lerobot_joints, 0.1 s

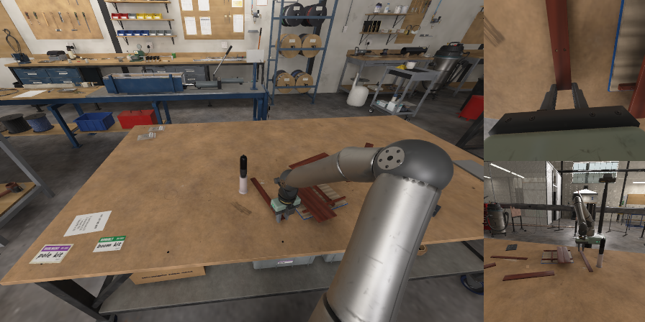R joints 47 39 46 117 -41 43 9, 484 -77 790, 0 0 -100, 28 -96 0, 29. Torso joints 430. Base. Camera 19 142 1456, 80 -7 -60, -9 -100 0
{"j1.pos": 46.5, "j2.pos": 38.6, "j3.pos": 45.9, "j4.pos": 116.7, "j5.pos": -41.5, "j6.pos": 42.8, "j7.pos": 8.9, "grip.pos": 26, "t1.pos": 430.0, "forward.pos": 0.0, "left.pos": 0.0, "turn_left.pos": 0.0}

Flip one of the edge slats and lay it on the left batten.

{"j1.pos": 51.1, "j2.pos": 33.1, "j3.pos": 50.8, "j4.pos": 117.1, "j5.pos": -35.6, "j6.pos": 46.8, "j7.pos": 4.3, "grip.pos": 25, "t1.pos": 430.2, "forward.pos": 0.0, "left.pos": -0.1, "turn_left.pos": 0.0}
